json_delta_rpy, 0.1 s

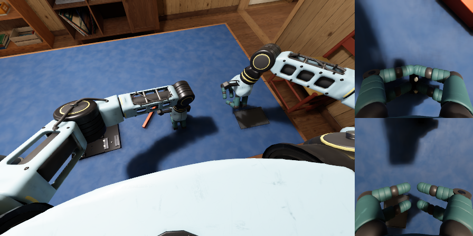R 386 -304 864, -2 21 -98, 99 10 0, 9, tips 19 -13 109, 19 13 109, -19 13 109, -19 -13 109. L 390 -72 761, 1 12 -99, 100 1 1, 0, tips 19 5 108, 19 -6 108, -19 -11 109, -19 12 109. Base. Camera 114 -16 1370, 43 -10 -90, -22 -97 0

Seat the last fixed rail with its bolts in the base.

{"left": {"position": {"x": 0.1, "y": 0.2, "z": 4.2}, "rotation": {"roll": 0.0, "pitch": 0.0, "yaw": 0.3}}}
